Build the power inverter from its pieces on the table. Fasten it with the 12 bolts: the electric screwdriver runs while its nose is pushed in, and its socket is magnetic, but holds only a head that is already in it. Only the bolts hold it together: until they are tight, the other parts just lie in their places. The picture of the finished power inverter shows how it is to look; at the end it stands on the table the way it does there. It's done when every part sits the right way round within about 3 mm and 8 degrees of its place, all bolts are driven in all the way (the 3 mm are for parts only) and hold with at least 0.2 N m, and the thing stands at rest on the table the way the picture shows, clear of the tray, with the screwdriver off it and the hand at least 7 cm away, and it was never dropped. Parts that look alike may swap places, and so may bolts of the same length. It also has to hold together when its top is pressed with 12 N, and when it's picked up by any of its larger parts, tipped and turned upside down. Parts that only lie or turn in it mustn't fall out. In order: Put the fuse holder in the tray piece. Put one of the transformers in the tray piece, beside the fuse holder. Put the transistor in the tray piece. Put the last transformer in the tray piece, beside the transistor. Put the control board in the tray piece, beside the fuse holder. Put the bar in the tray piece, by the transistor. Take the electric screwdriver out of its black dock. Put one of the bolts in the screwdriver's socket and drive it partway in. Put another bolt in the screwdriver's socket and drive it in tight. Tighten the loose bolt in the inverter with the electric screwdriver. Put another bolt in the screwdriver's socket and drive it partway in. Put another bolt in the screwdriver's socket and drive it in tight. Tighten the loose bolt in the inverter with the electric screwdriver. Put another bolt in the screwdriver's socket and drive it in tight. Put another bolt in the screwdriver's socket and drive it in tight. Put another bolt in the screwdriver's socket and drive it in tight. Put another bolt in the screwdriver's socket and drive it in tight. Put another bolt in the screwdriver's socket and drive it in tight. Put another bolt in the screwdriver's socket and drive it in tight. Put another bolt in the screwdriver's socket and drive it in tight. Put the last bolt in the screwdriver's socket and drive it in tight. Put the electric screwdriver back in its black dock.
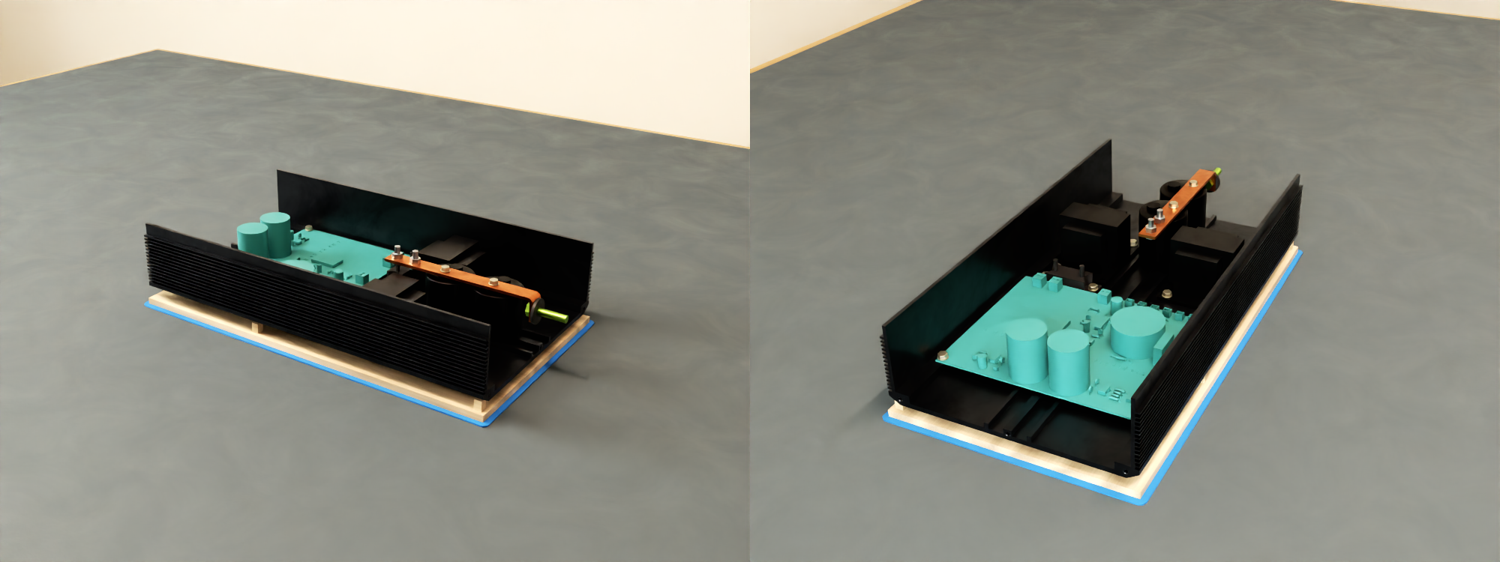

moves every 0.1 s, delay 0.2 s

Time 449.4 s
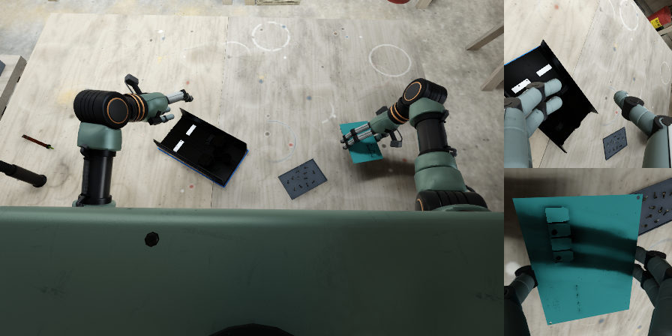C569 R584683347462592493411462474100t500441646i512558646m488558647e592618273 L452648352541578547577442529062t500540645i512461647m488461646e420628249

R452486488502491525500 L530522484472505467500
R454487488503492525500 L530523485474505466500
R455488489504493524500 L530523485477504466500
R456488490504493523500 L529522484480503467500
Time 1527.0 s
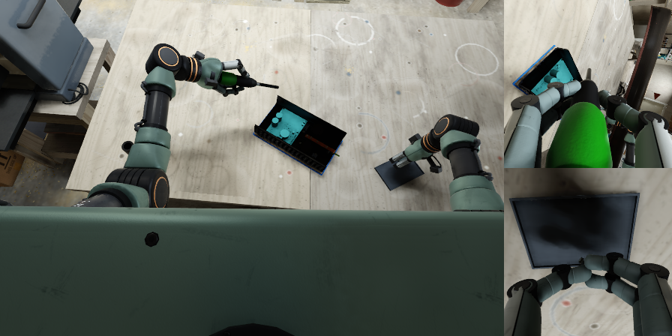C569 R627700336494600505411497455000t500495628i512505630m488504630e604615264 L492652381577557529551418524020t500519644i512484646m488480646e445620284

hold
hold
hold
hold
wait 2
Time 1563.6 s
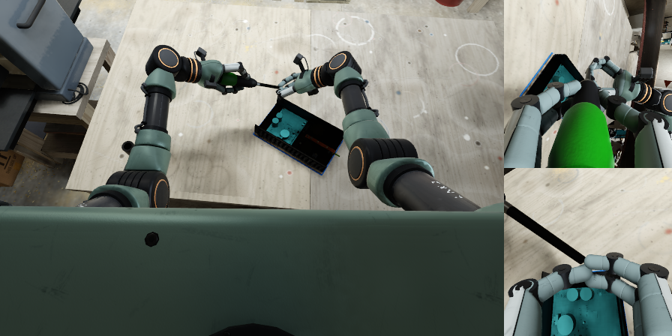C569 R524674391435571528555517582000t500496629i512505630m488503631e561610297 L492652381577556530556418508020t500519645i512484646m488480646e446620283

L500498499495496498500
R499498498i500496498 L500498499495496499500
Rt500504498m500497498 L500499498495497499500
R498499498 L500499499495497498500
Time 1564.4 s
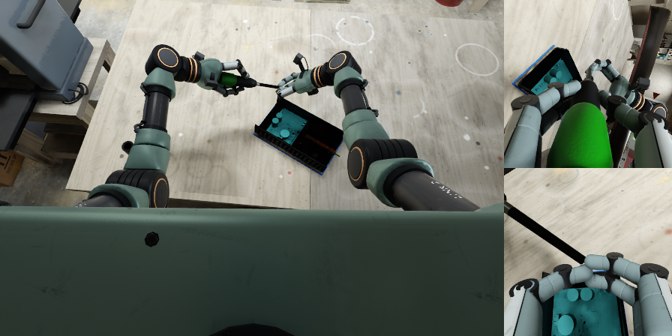C569 R524674391436571528555517582000t500496629i512505631m488503630e561611296 L492652381577556529550418526020t500519645i512484646m488480646e445620283

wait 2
Rt500502498i500497498
Rt500501499i500497499m500499499
Ri500498499
Rt500502499i500497499m500498499
R501499499t500501499i500498499
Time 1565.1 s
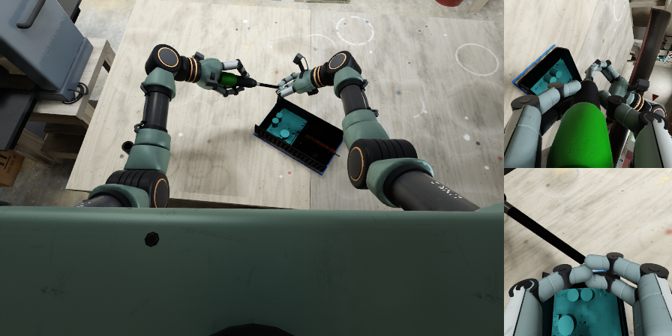C569 R524674391435571528555517582000t500496629i512505631m488504630e561611296 L492652381577557529550418526020t500519645i512484646m488480646e445620283

hold
R502499499
R503500499m500499500
R503500499t500501500i500499500
R502500499
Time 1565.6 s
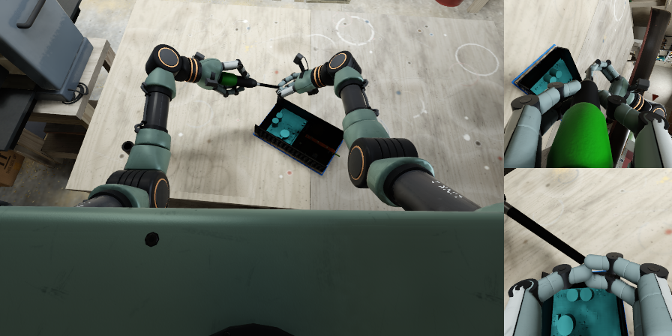C569 R524674391435571528555517582000t500495629i512504631m488503630e561610297 L492652381577557529550418526020t500519645i512484646m488480646e446620283

hold
Rt500501499
hold
hold
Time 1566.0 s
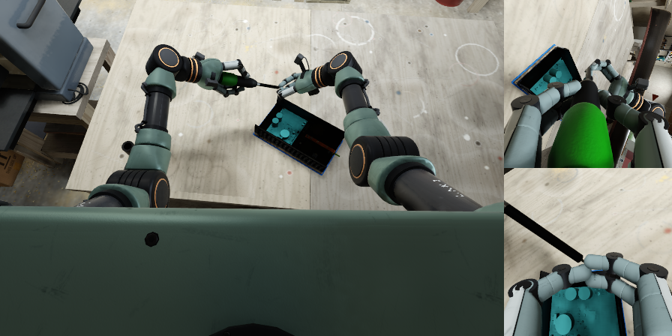C569 R525674391436571528555517582000t500495629i512504631m488504631e561610297 L492652381577557529550418526020t500519645i512484646m488480646e446620283

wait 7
Rt500501500
hold
hold
hold
R500499498t500499499i500501499m500500499 L499498498
Rt500496500i500504500m500504500 L497497498
Rt500493500i500507500m500508500 L493495497
Rt500493500i500507500m500508500 L488493497500500501500
Rt500495500 L482493498499501505500
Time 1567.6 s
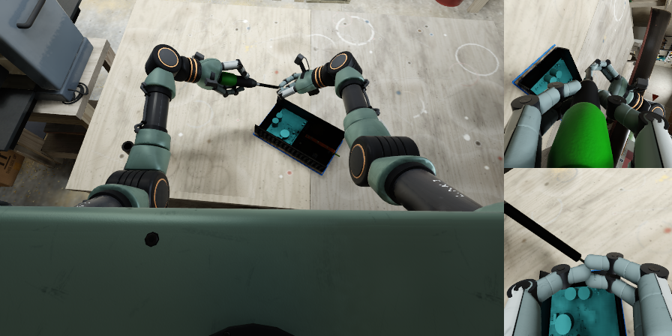C569 R525675391436571528555517582000t500493629i512506631m488505631e561610297 L491651381577557529550418526020t500519645i512484646m488480646e445620283

L476493499498502510500
L469496502496502516500
L465498505495502520500
L462498506494502522500
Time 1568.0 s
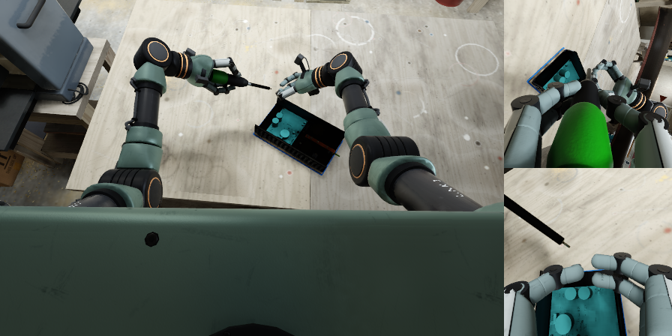C569 R525674391436571528555517582008t500487629i512512631m488512631e561610297 L482650380571565526560424527020t500519645i512484646m488480646e441619286

L460498506494501523500
L461499506493500523500
L461500507493500523500
L461500506492500523500
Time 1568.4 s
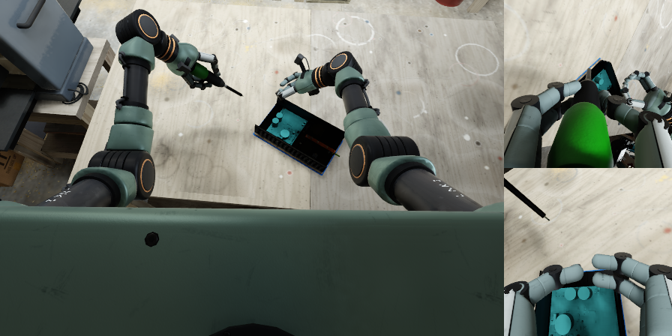C569 R525674391436571528555517582008t500486629i512512631m488512631e561610297 L465650383546587518581450532020t500519645i512484646m488480646e439613294

L461500505492499523500
L463500506492498522500
L466500506493498519500
L475499503495498514500
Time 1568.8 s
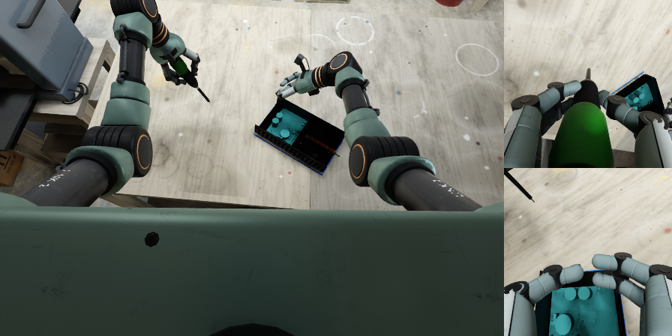C569 R525674391436571528555517582008t500486629i512512631m488512631e561610297 L447651386514599507592484537020t500519645i512484646m488480646e440604303

L484499501497499509500
L493499499499499505500
hold
hold
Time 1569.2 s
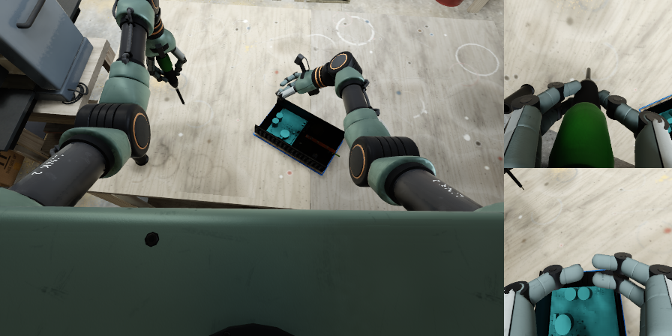C569 R525674391436571528555517582008t500486629i512512631m488512631e562610297 L437652388496600500592503539020t500519645i512484646m488481646e440599307

hold
hold
hold
B500496500
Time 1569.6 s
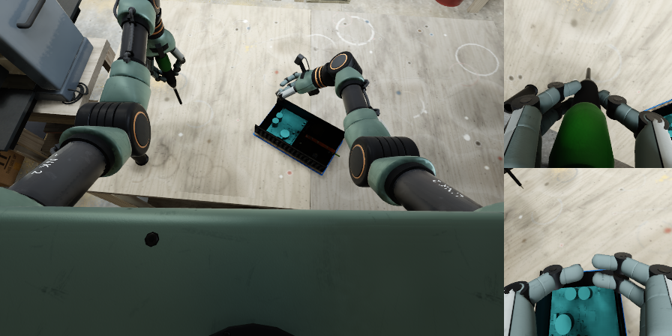C569 R525675391436571528555517582008t500486629i512512631m488512631e561610297 L436652388495600500592504540020t500519645i512484646m488481646e440599307

B499489500
B498480500
L504496498 B498471501
B497463501
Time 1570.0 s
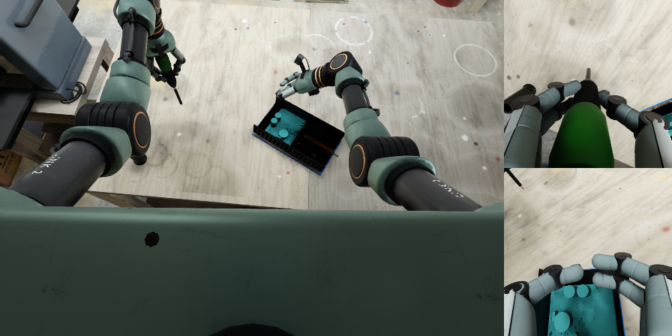C569 R526674391436571528555517582008t500486629i512512631m488512631e563610297 L437653387496600500592504540020t500519645i512484646m488481646e442600307

B496455500
B495448500
B496444501
B495439501
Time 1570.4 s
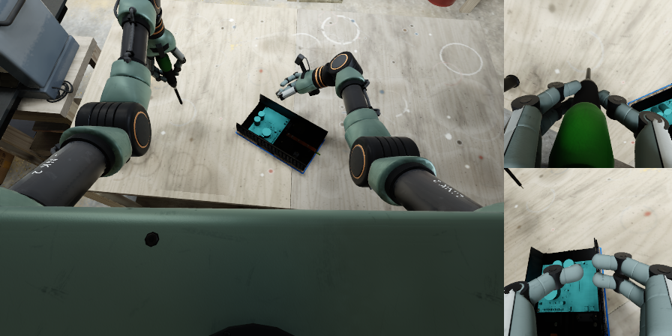C569 R525675391436571528555517582008t500486629i512512631m488512631e562610297 L437652388496600500592504540020t500519645i512484646m488481646e441599307

B495435501
B494433501
B494431501
B494429500
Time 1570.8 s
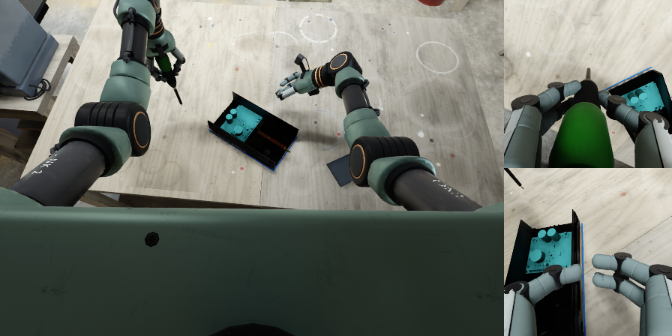C569 R525674391436571528555517582008t500486629i512512631m488512631e562610297 L436652388495600500592504540020t500519645i512484646m488481646e440599307

B494430500
B494433501
B495437501
B495440501
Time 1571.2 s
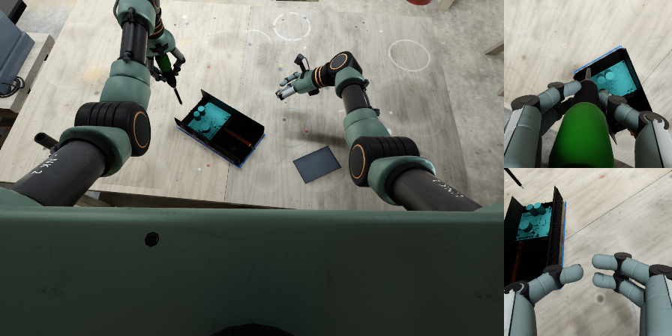C569 R524675391435571528555518582008t500486629i512512631m488512631e560610297 L436652388495600500592505540020t500519645i512484646m488481646e439599307

Lt500470485 B495444501
B496450500
B497458500
B497464500
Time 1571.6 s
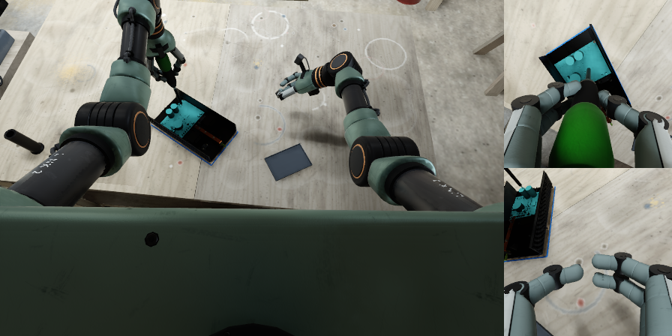C569 R524674391435571528555517582008t500486629i512512631m488512631e561610297 L436652388495600500592505540020t500519645i512484646m488481646e439599307

B498473501
B499481501
B499491500
hold
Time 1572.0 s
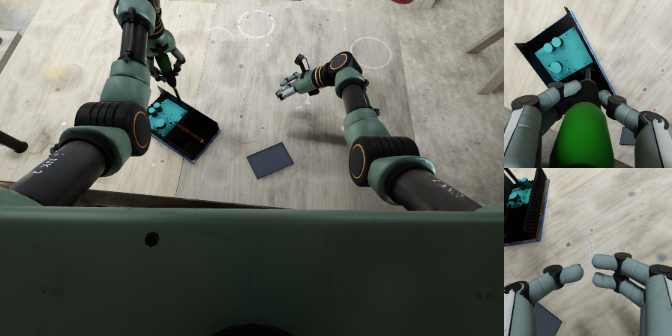C569 R524675391435571528555518582008t500486629i512512631m488512631e560610297 L436652388495600500592505540020t500519645i512484646m488481646e439599307

hold
hold
hold
hold
